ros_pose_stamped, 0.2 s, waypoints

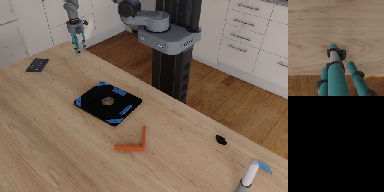R 292 -487 786, 0 0 -100, 71 -70 0, 49. Base. Camera 1121 883 1651, -56 -52 -64, -68 73 0
pose: {position: {x: 0.2922, y: -0.4873, z: 0.7857}, orientation: {x: -0.922, y: -0.386, z: 0.000, w: 0.003}}
gripper: {position: 0.0491}
base: {forward: 0.0000, left: 0.0000, turn_left: 0.000}

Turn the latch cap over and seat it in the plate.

pose: {position: {x: 0.2922, y: -0.4859, z: 0.7777}, orientation: {x: -0.923, y: -0.385, z: 0.000, w: 0.002}}
base: {forward: 0.0000, left: 0.0003, turn_left: 0.000}
